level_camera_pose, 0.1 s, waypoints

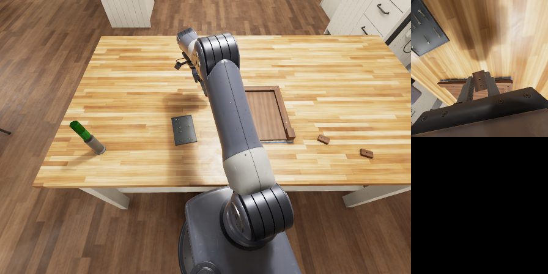R 3 637 633, 32 92 -24, -5 27 96, 28. Base. Camera 1480, 0 86 51, 100 0 0
R501659408532592476495527596028 B500500500

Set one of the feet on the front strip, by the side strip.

R511660414485594468492531595018
